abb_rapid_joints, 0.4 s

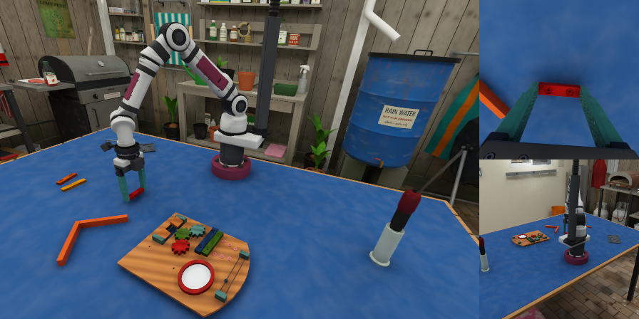R joints 34 41 108 -9 35 -130, 324 -217 26, 0 0 -100, -100 5 0, 62. Camera 786 292 485, -85 -28 -46, -34 94 7
MoveAbsJ [33.9,41.5,108.0,-8.9,35.1,-130.2], vmax, fine, tool0;
g_MoveTo 61.6;

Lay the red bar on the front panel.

MoveAbsJ [26.3,34.1,111.8,-10.1,39.4,-123.8], vmax, fine, tool0;
g_MoveTo 48.8;
